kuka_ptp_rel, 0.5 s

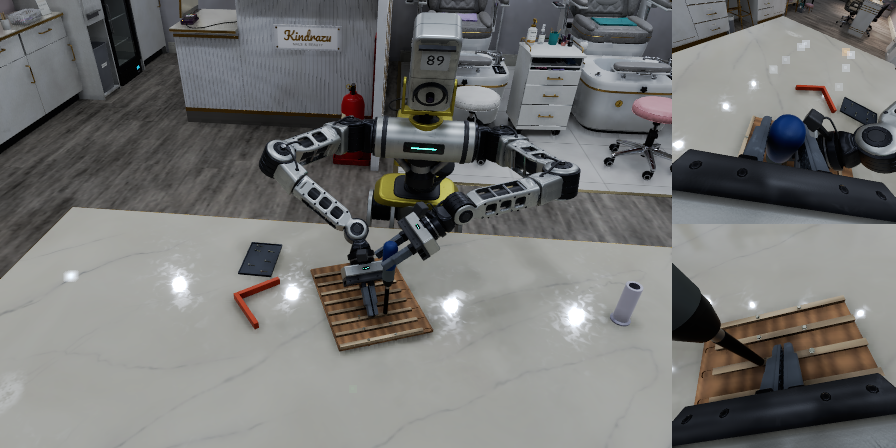R joints 98 38 -122 107 -147 39 -98, 549 -101 32, 68 29 -67, 40 -92 0, 2. L joints 99 25 -97 89 -78 28 -4, 543 -82 197, 35 -78 -52, -91 -41 0, 34. Torso joints 285. Base. Camera 1492 -57 940, -82 -12 -57, -15 99 0

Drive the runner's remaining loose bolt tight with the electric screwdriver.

R: PTP_REL {A1 -0.01, A2 0.04, A3 0.02, A4 0.09, A5 -0.08, A6 0.06, A7 0.05}
R: GRIP(6.2)
L: PTP_REL {A1 1.09, A2 -1.64, A3 2.88, A4 -3.67, A5 3.18, A6 3.76, A7 -2.57}
L: GRIP(0.3)
